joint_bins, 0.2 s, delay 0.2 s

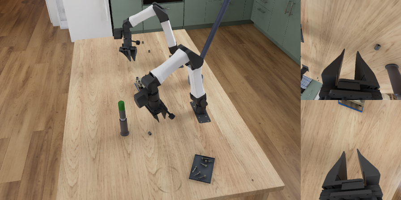R joints -7 16 100 62 64 48, 387 -238 89, 8 43 -90, 81 50 31, 34. L joints -20 12 104 78 79 -90, 305 401 70, -13 -26 -96, 92 33 -22, 34. Camera 510 1535 1064, -11 -79 -60, -99 16 -4

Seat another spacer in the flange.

108 113 142 118 141 106 116 141 133 128 122 153 144 117
